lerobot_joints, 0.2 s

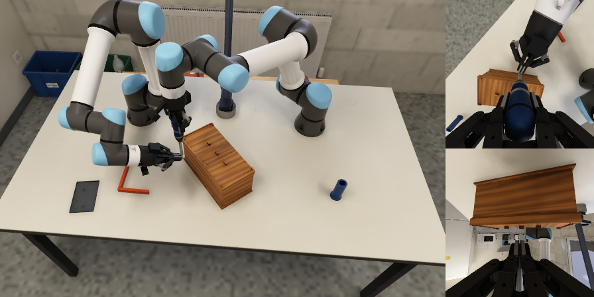R joints -8 9 110 72 41 35, 463 -159 210, -37 81 -45, -91 -42 -1, 2. L joints 43 25 55 80 90 1, 452 -136 381, 1 -1 -100, -67 -74 0, 34. Camera 1195 72 1197, -62 -5 -78, -8 100 0
{"right_j1.pos": -7.9, "right_j2.pos": 9.3, "right_j3.pos": 109.9, "right_j4.pos": 72.0, "right_j5.pos": 41.4, "right_j6.pos": 34.7, "right_grip.pos": 2, "left_j1.pos": 43.4, "left_j2.pos": 24.9, "left_j3.pos": 54.7, "left_j4.pos": 80.3, "left_j5.pos": 89.9, "left_j6.pos": 1.2, "left_grip.pos": 39}

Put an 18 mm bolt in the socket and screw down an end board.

{"right_j1.pos": -7.9, "right_j2.pos": 9.3, "right_j3.pos": 109.9, "right_j4.pos": 72.0, "right_j5.pos": 41.4, "right_j6.pos": 34.6, "right_grip.pos": 0, "left_j1.pos": 43.6, "left_j2.pos": 24.7, "left_j3.pos": 55.0, "left_j4.pos": 80.7, "left_j5.pos": 90.4, "left_j6.pos": 4.8, "left_grip.pos": 28}
